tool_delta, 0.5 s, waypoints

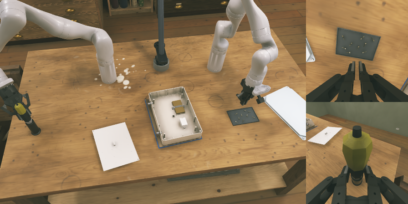R -616 984 694, 55 56 -62, -75 0 -67, 34. L 470 1032 808, 0 100 0, -93 0 -38, 9. Camera 1131, 0 79 61, 100 0 0

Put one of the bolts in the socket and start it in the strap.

R500500500500500500490 L526478527502497568501
